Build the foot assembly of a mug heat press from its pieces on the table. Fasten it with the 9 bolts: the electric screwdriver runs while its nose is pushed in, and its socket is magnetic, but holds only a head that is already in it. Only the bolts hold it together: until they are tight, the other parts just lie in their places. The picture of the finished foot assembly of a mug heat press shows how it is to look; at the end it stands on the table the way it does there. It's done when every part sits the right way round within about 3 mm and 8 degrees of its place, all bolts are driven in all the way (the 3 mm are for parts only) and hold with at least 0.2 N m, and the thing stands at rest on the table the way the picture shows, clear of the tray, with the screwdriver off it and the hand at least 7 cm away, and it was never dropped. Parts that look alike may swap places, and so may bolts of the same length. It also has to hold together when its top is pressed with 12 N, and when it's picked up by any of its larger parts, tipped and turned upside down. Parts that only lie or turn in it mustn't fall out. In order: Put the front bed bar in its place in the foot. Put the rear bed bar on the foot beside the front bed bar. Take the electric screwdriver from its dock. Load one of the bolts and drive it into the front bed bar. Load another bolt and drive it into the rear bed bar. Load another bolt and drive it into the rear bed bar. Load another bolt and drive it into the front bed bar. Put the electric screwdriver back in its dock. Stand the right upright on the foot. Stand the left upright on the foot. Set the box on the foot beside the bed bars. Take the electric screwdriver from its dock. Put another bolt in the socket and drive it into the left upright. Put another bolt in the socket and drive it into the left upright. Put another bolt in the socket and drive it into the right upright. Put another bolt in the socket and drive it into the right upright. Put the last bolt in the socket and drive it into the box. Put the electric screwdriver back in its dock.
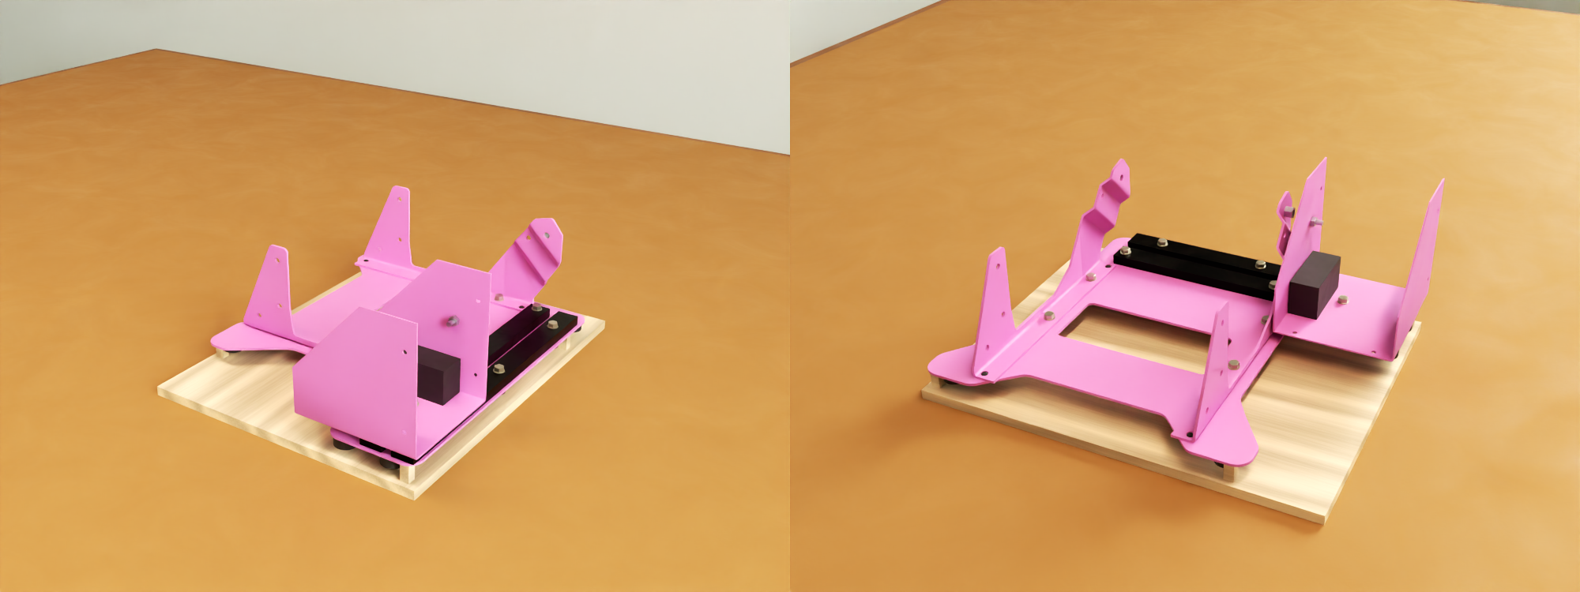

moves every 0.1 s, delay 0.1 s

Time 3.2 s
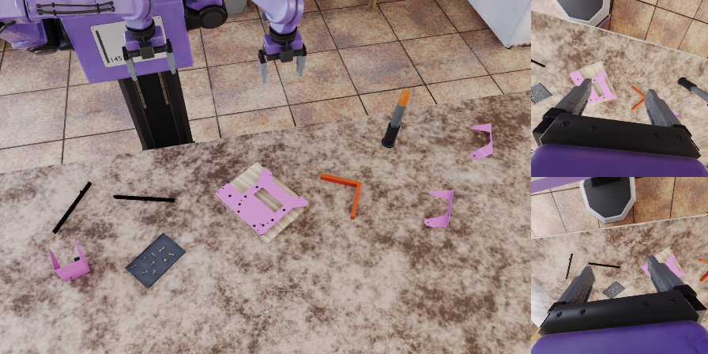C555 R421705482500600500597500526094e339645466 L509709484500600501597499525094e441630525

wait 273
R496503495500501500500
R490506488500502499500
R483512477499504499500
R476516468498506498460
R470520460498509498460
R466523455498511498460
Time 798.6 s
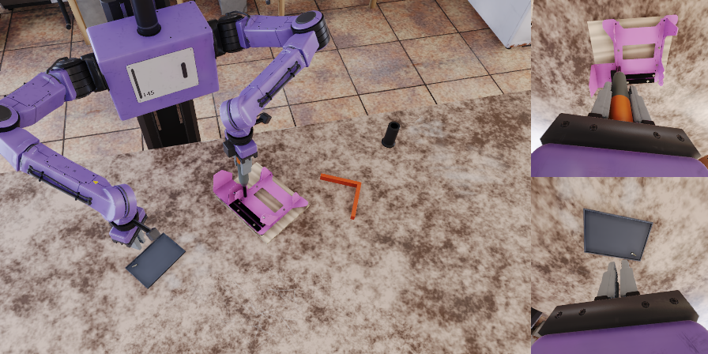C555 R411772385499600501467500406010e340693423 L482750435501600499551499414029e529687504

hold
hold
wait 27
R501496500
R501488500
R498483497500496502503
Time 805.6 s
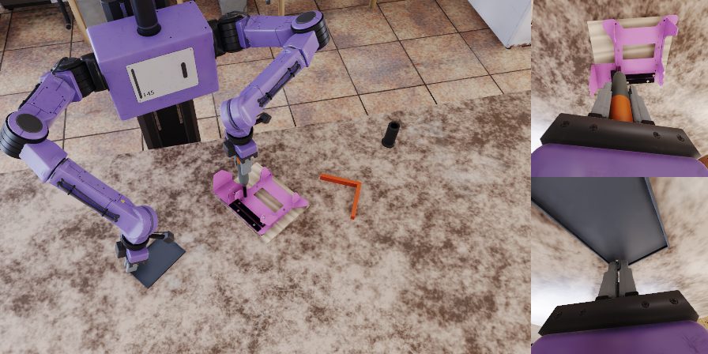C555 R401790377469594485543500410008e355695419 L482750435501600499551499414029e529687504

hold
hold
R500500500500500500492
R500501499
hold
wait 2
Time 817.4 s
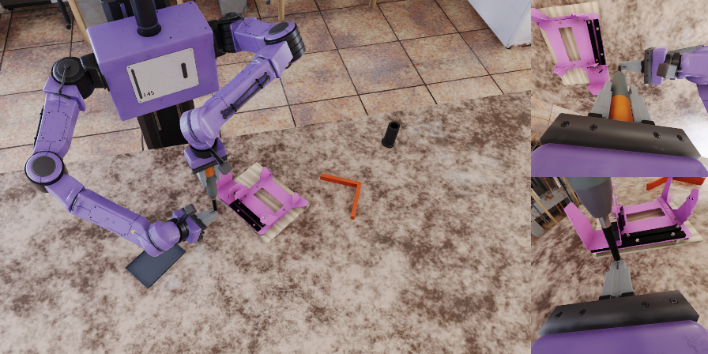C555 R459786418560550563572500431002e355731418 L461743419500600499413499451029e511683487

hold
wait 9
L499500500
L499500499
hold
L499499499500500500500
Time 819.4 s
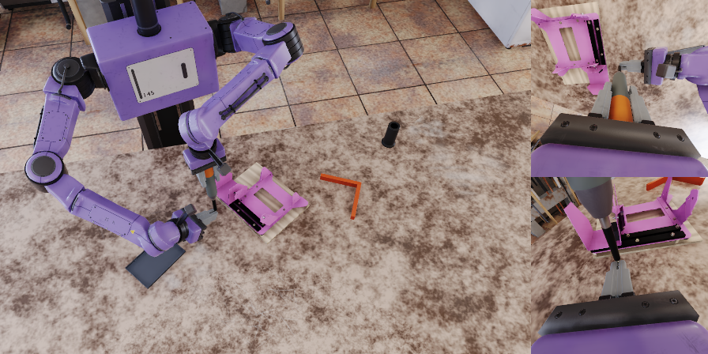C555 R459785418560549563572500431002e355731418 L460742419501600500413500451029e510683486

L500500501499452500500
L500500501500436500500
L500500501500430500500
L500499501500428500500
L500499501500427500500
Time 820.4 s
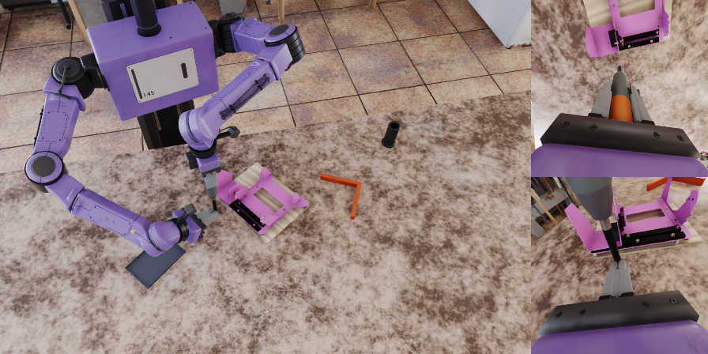C555 R459785418560549563572500431001e355731418 L460743419501600499544499410029e511684486

hold
hold
hold
hold
L500500500
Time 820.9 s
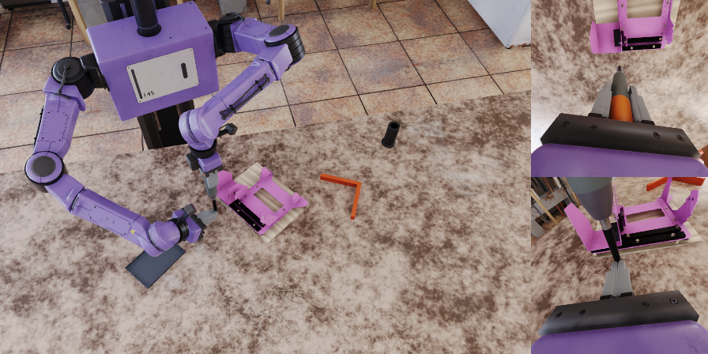C555 R459785418560549563572500431000e355731418 L460743419501600499552499414029e511684486

L500500500500500501500
hold
hold
R500500501500500500516
hold
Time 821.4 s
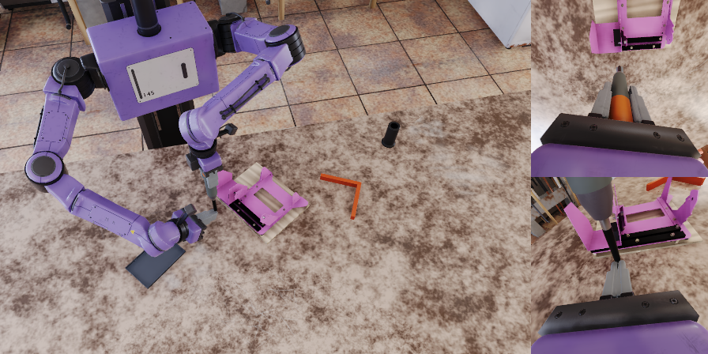C555 R459785418560549563572500431000e355731418 L460743419500600499552499414029e511685486

hold
hold
hold
hold
hold
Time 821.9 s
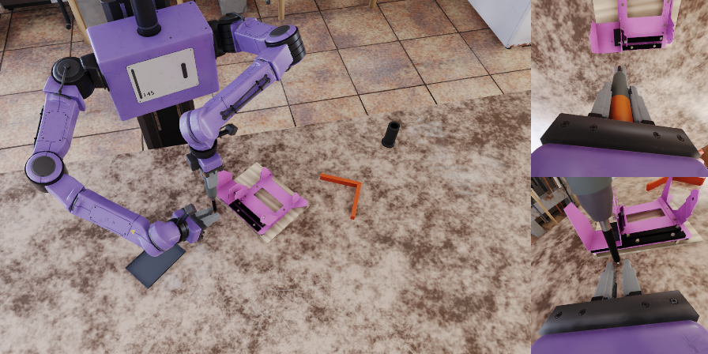C555 R459785418560549563572500431016e355731418 L460743419500600499552499414029e511685486

hold
hold
hold
hold
hold
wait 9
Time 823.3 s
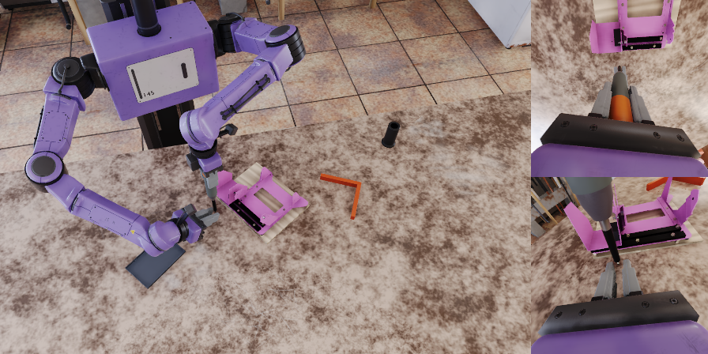C555 R459785418560549563572500431016e355731418 L460743419500600499552499414029e511685486

hold
hold
hold
hold
hold
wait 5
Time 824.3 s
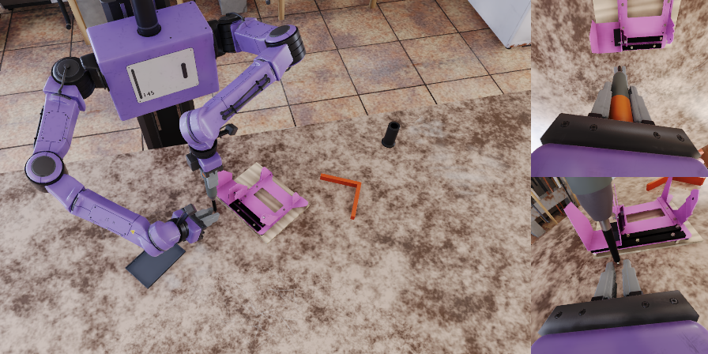C555 R459785418560549563572500431016e355731418 L460743419500600499552499414029e511685486

hold
hold
hold
hold
hold
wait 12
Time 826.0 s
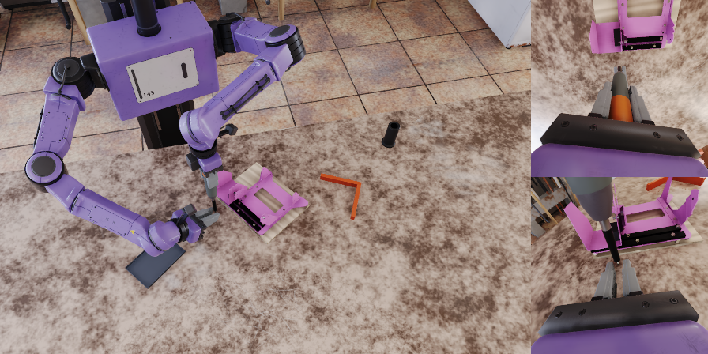C555 R459785418560549563572500431016e355731418 L460743419500600499552499414029e511685486

hold
hold
hold
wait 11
R498498499
R493493493
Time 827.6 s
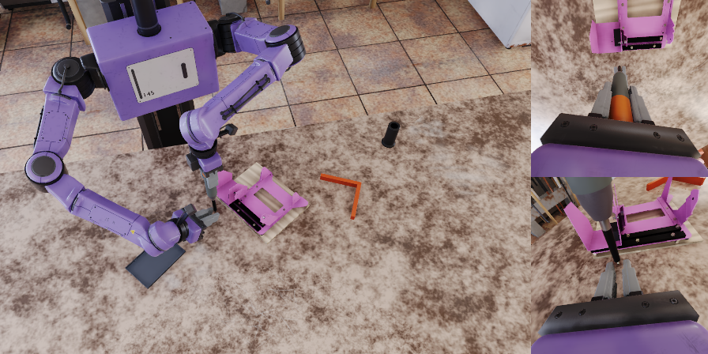C555 R459785418560549563572500431016e355731418 L460743419500600499552499414029e511685486

R484488486499500501534 L500496500
R473481480496500504500 L500489501
R462477477493500507500 L500478501
R452472477489500510500 L500466503
R445469478487500513500 L501456505
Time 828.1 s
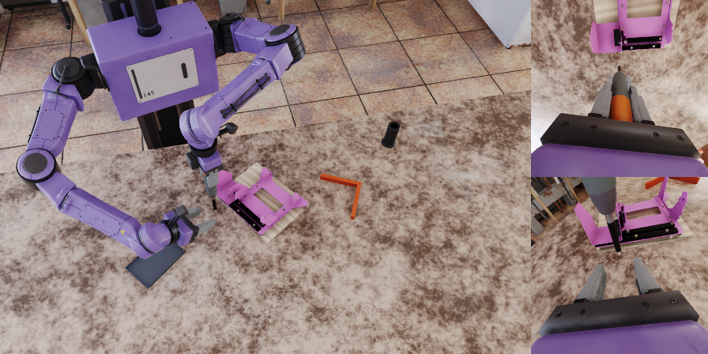C555 R453781412559553561572500431050e350727418 L460741419500600499552499414029e511684487

R440467479484500515500 L503447509
R438467481483499517500 L507445516
R438468481481499519500 L514455529
R438468481480499520500 L521472539
R438468479479500521500 L523500541
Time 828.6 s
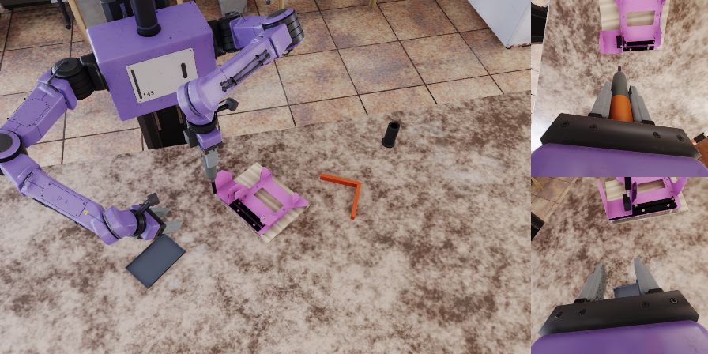C555 R427767403544577545572499431050e331709423 L463721425500600499552499414029e513674495

R437468478479500521500 L520524536
R436467477480500521500 L514541524
R435466476481500520500 L508546513
R435465477482500519500 L503543505
R436466478483500518500 L501538502
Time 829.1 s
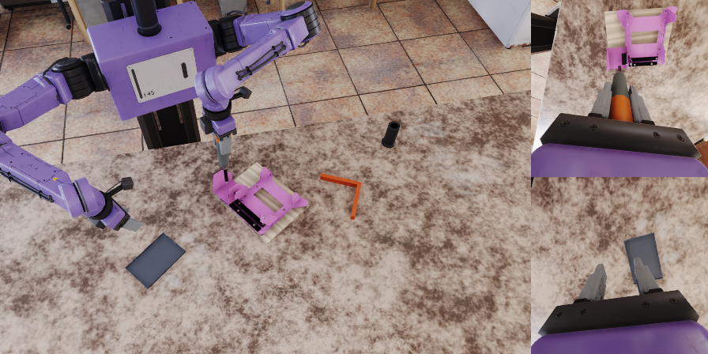C555 R402754394521596521572499431050e320699431 L469731436500600498552499414029e523680501

R441468481485500516500 L500531501
R447470483488500514500 L499524501
R455474486491499511500 L499514500
R464478489493499508500
R476486494
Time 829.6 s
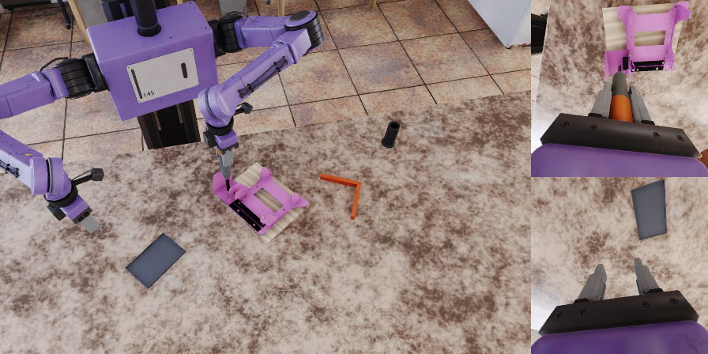C555 R381742387503600503572500431050e313695438 L469742436500600499552499414029e525684500

hold
hold
hold
hold
R500499500
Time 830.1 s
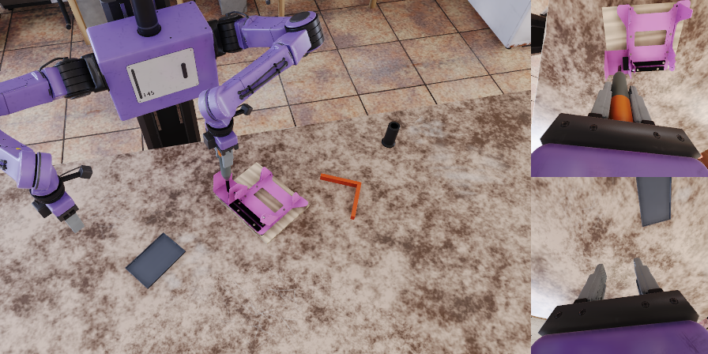C555 R376740386500600500572500431050e311695439 L469743436500600499552499414029e525684500

hold
hold
hold
hold
hold
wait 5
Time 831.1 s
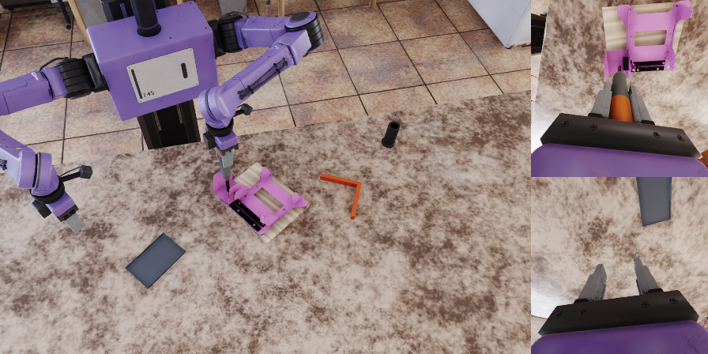C555 R376740386500600500572500431050e312695439 L469743436500600499552499414029e525684500

hold
hold
hold
hold
hold
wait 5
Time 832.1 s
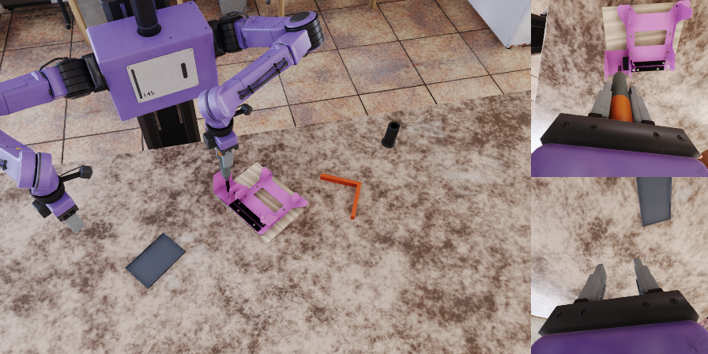C555 R376740386500600500572500431050e312695439 L469743436500600499552499414029e525684500

hold
hold
hold
hold
hold
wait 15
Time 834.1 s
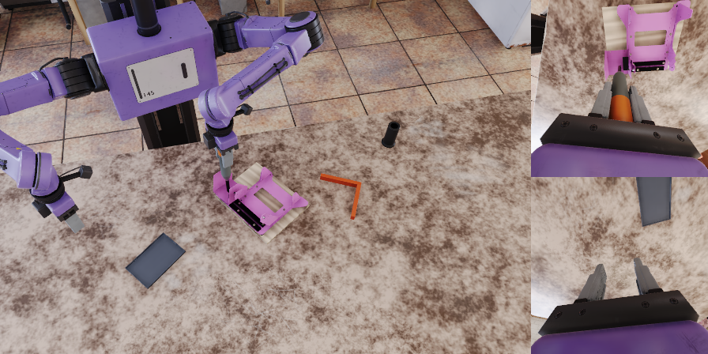C555 R376740386500600500572500431050e312695439 L469743436500600499552499414029e525684500

hold
hold
hold
hold
hold
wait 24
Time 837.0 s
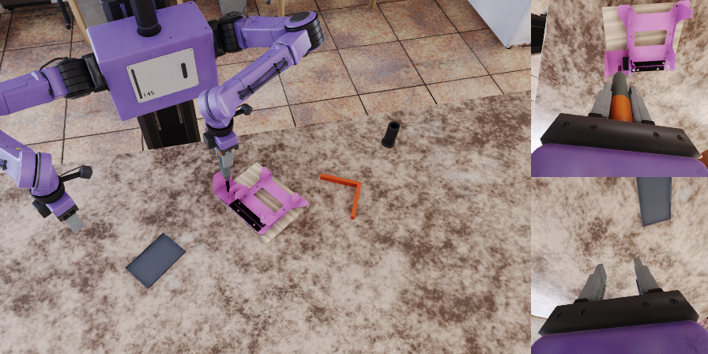C555 R376740386500600500572500431050e312695439 L469743436500600499552499414029e525684500

hold
hold
hold
hold
hold
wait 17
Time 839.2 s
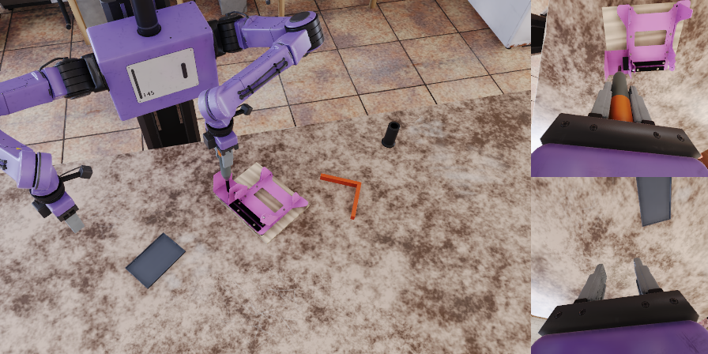C555 R376740386500600500572500431050e312695439 L469743436500600499552499414029e525684500

hold
hold
hold
hold
hold
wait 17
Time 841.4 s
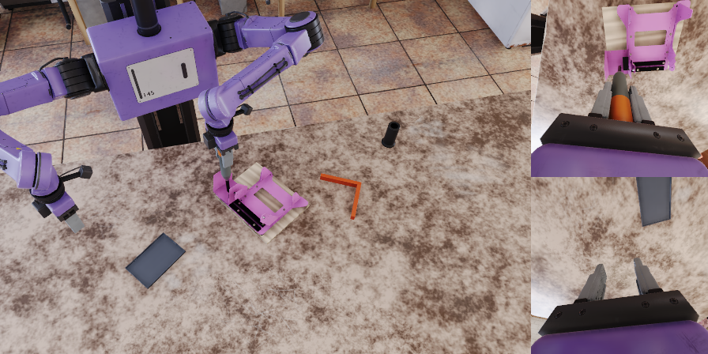C555 R376740386500600500572500431050e312695439 L469743436500600499552499414029e525684500

hold
hold
hold
hold
hold
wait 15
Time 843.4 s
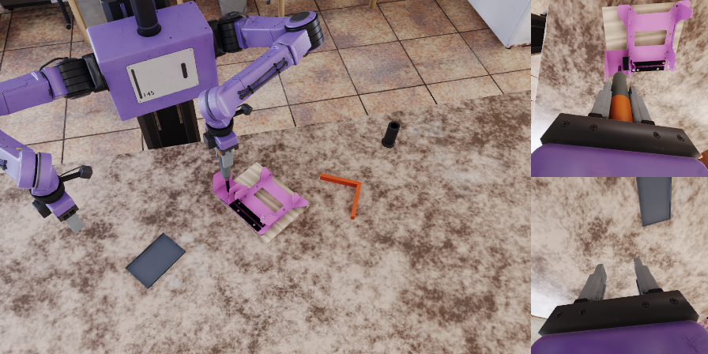C555 R376740386500600500572500431050e312695439 L469743436500600499552499414029e525684500

hold
hold
hold
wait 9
L502501500
L504504499
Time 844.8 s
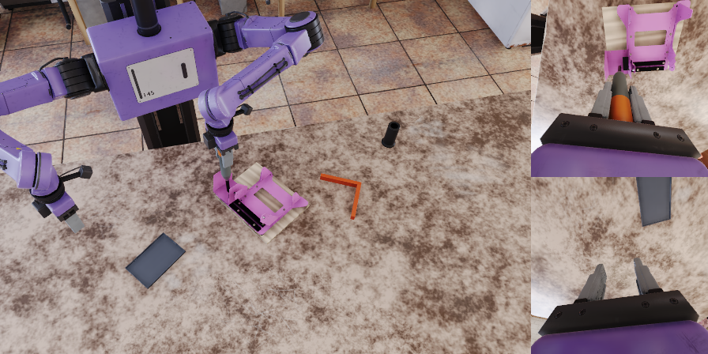C555 R376740386500600500572500431050e312695439 L469743436500600499552499414029e525684500

L504505499
L503505499
L501503500
L500502500
hold
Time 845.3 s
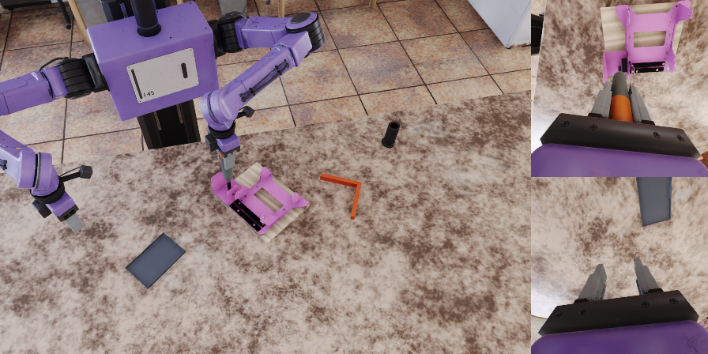C555 R376740386500600500572500431050e312695439 L470744436500600499552499414029e525685500

hold
L500501500
L499500501
hold
L498500501
hold
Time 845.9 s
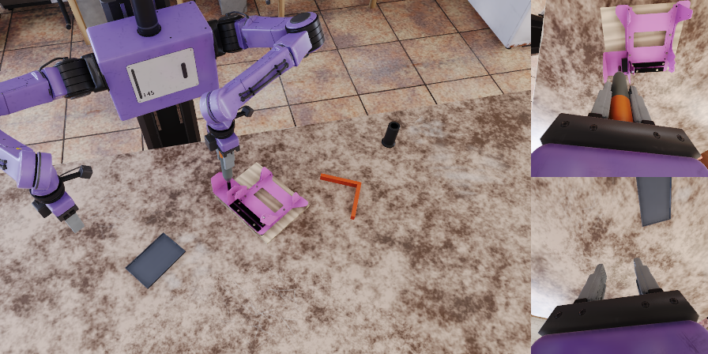C555 R376740386500600500572500431050e312695439 L470744436500600498552498414029e525685500

hold
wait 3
L501499500
hold
hold
hold
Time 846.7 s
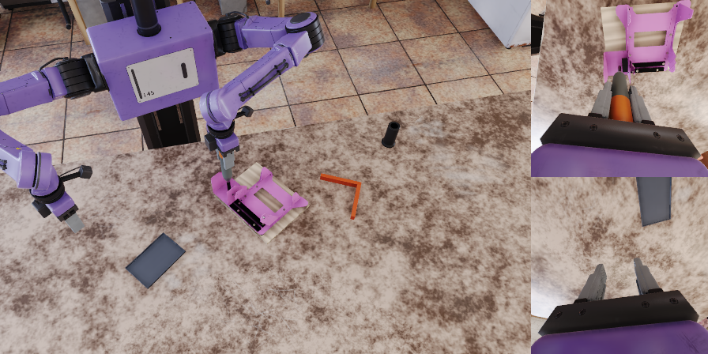C555 R376740386500600500572500431050e312695439 L470744436500600499552499414029e525685500

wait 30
L500500500
hold
hold
L501501500
hold
L501500500
L500500500
L499500500
hold
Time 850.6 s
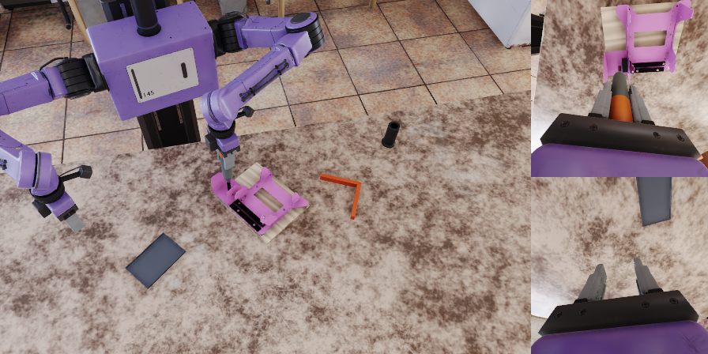C555 R376740386500600500572500431050e312695439 L470744436500600499552499414029e525685500

L498500500
hold
hold
L499500500
hold
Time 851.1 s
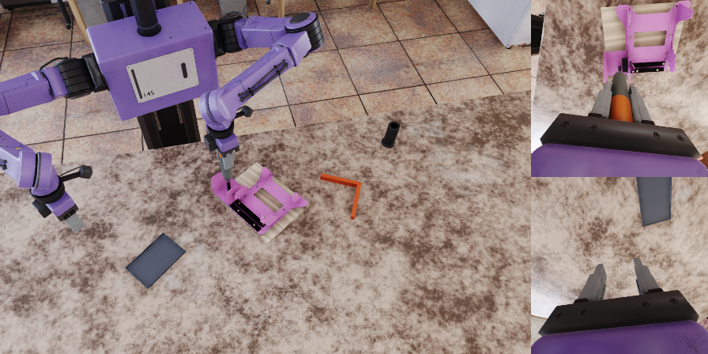C555 R376740386500600500572500431050e312695439 L470744436500600499552499414029e525684499

L500500500
L501500500
hold
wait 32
L501500499
L502499498
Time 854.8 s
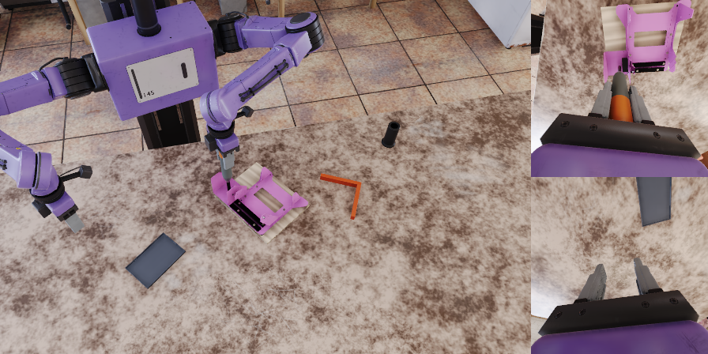C555 R376740386500600500572500431050e312695439 L470744436500600499552499414029e525685500

hold
L503500499
L502499501
L501500502
hold
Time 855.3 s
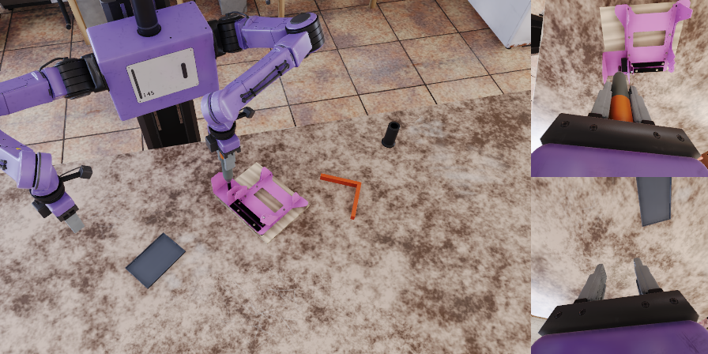C555 R376740386500600500572500431050e312695439 L471744436500600499552499414029e525685500

L500500502
L499500502
L498500502
L498500501
L497500500
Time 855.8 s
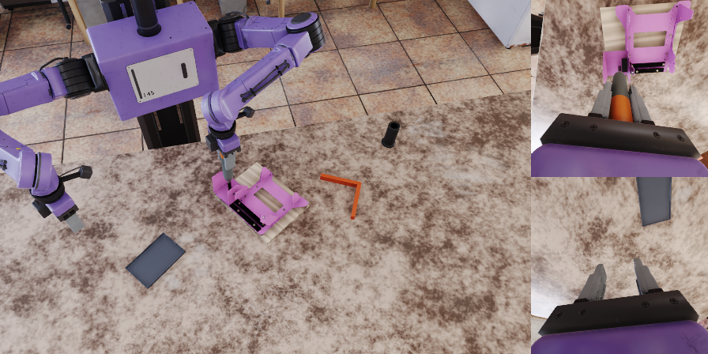C555 R376740386500600500572500431050e312695439 L471745436500600499552499414029e525685500

L498500499
L498500498
L500501498
L500501498
L501501498
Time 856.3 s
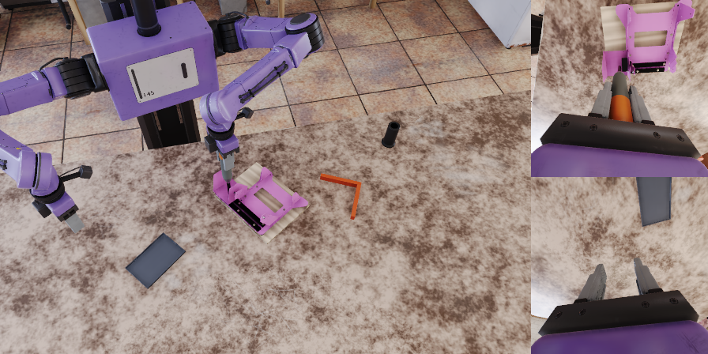C555 R376740386500600500572500431050e312695439 L470746436500600499552499414029e525685499

L502500499
L502501500
L502501501
L501501502
L499501502
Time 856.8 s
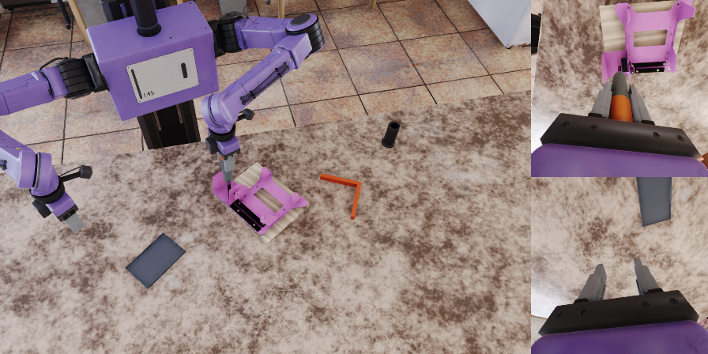C555 R376740386500600500572500431050e312695439 L470746435500600499552499414029e525686499

L498501502
L498500501
L498500501
hold
hold
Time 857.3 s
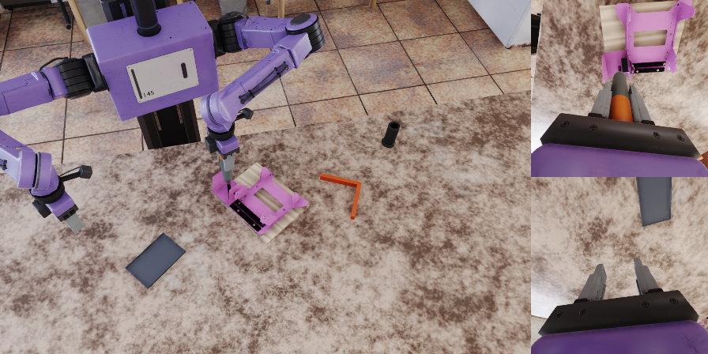C555 R376740386500600500572500431050e312695439 L470746436500600498552498414029e525685499

hold
hold
L500500500
L501500500
hold
hold
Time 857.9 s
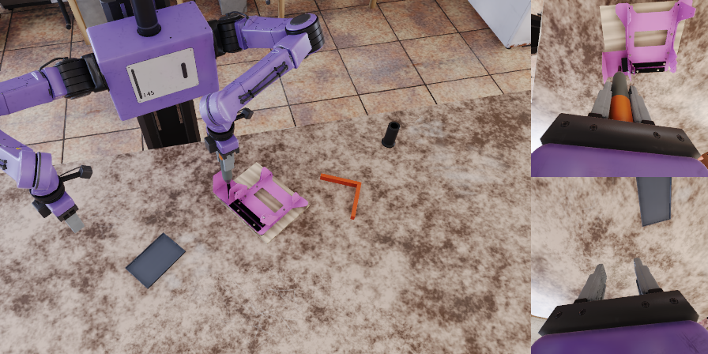C555 R376740386500600500572500431050e312695439 L470746436500600499552499414029e525685499

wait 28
L500501500
L500503500
hold
L500504500
hold
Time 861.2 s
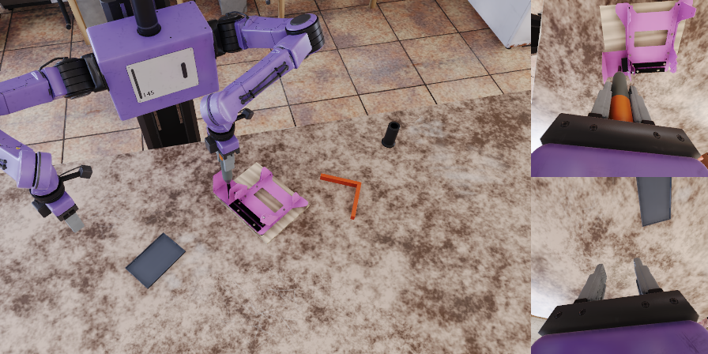C555 R376740386500600500572500431050e312695439 L470746436500600499552499414029e525686499

L500504500
hold
hold
L500504500
hold
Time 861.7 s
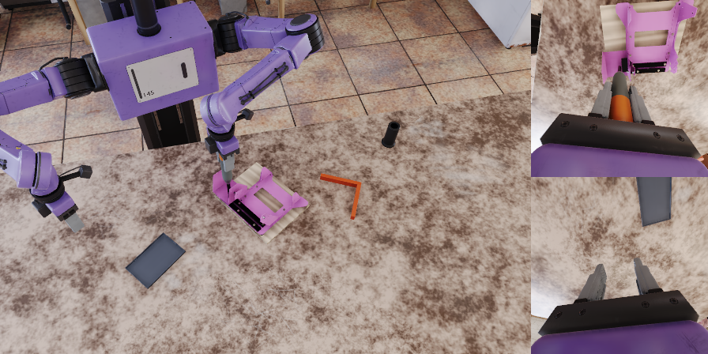C555 R376740386500600500572500431050e312695439 L470747436500600499552499414029e525686499

hold
hold
hold
hold
hold
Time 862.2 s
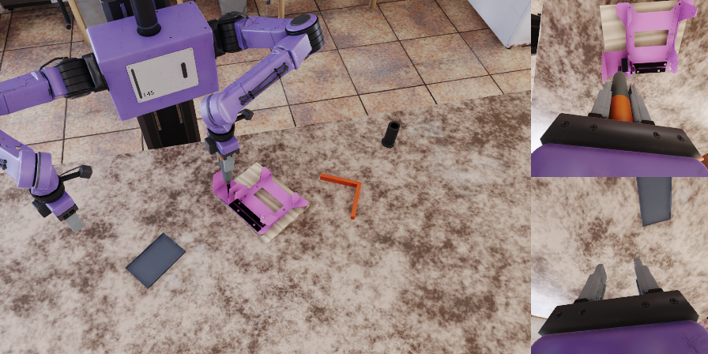C555 R376740386500600500572500431050e312695439 L470747436500600499552499414029e525686499

hold
Le499498500
L501503500
L501504500
hold
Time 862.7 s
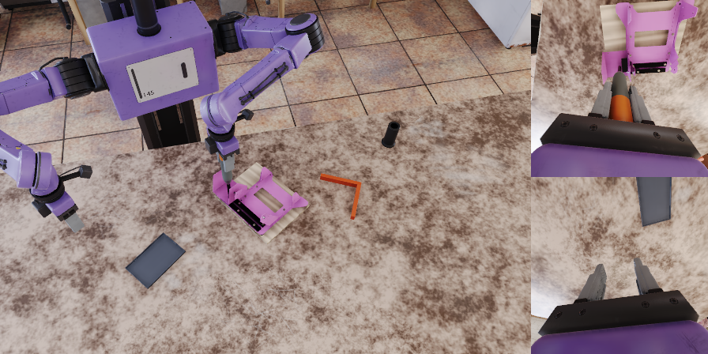C555 R376740386500600500572500431050e312695439 L470747436500600499552499414029e525685499

hold
hold
L500504500
hold
L500504500
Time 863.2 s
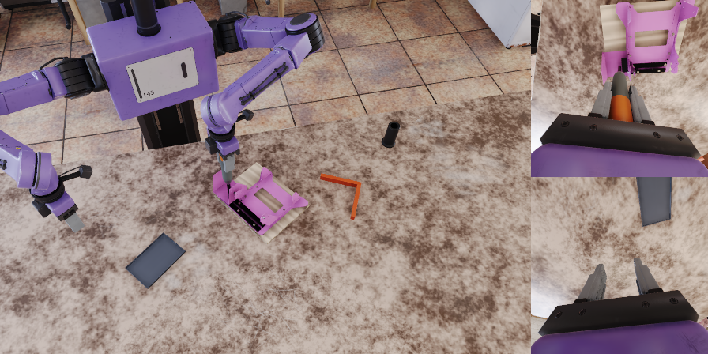C555 R376740386500600500572500431050e312695439 L470747436500600499552499414029e525685499

hold
L500504500
hold
L500505500
hold
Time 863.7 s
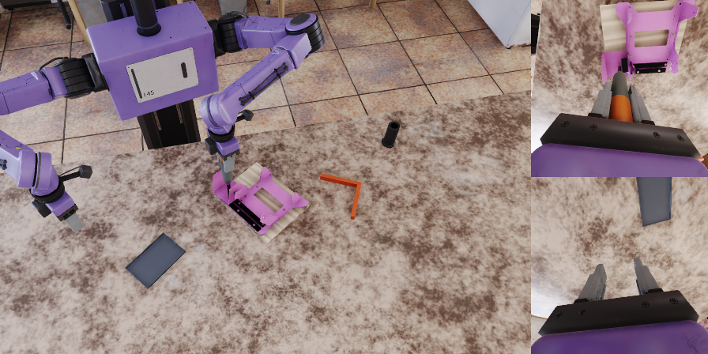C555 R376740386500600500572500431050e312695439 L470748436500600499552499414029e525685499

L501504500
hold
L501504500
hold
L500505500
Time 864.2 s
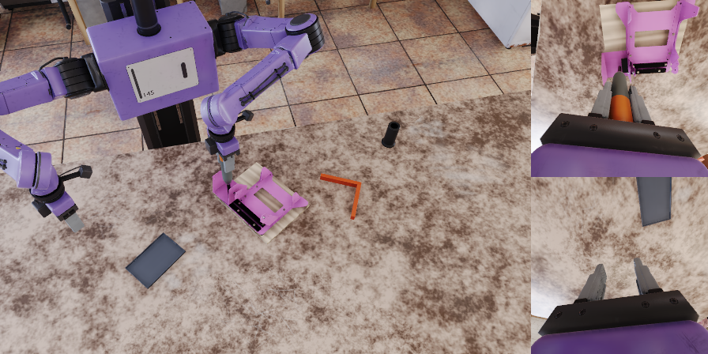C555 R376740386500600500572500431050e312695439 L470748436500600499552499414029e525686499

hold
hold
hold
hold
hold
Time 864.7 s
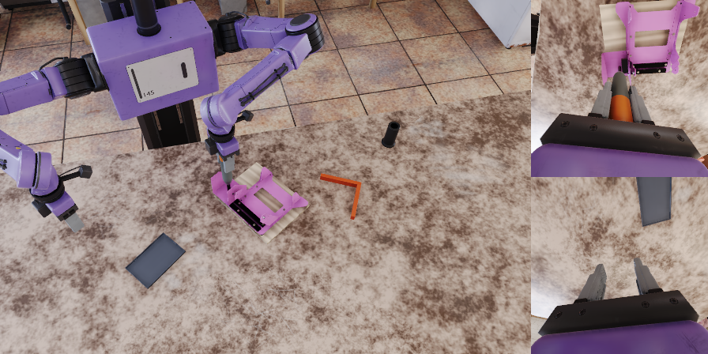C555 R376740386500600500572500431050e312695439 L470748436500600499552499414029e525686499

L501505500
hold
hold
L500504500
hold
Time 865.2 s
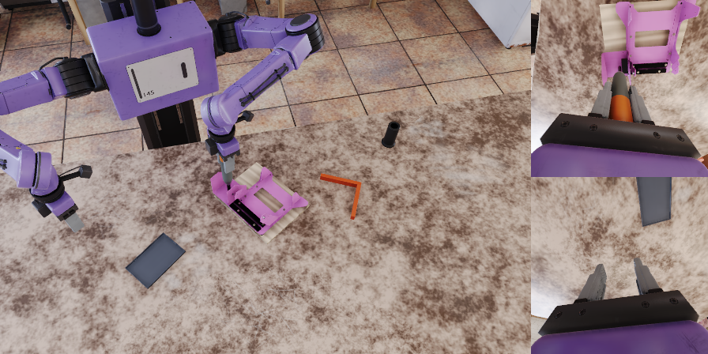C555 R376740386500600500572500431050e312695439 L470748436500600499552499414029e525686499

L500505500
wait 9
L501503500500499500500
L501501500500497500500
L500499500500495500500
L500498500500494500500
